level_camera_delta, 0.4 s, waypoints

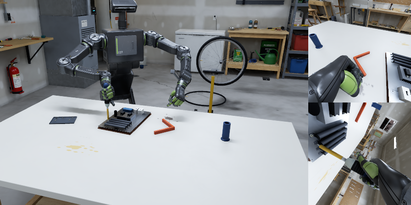R -298 536 1430, -46 26 -85, 89 5 -46, 0, tips 65 97 78, 21 30 72, 5 29 62, -11 28 57, -27 37 70. L 92 618 1557, -63 77 -8, -25 -10 96, 0, tips 21 -44 80, 17 -47 124, 6 -44 74, -10 -40 66, -22 -38 60. Base. Camera 1476, 0 36 93, 100 0 0

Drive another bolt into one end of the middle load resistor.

R500510500500500500501t499499502i500499496m500502497r500502497l500501498 L500500500t500500500i500500500m500500501r500500500l500500500 B500500500
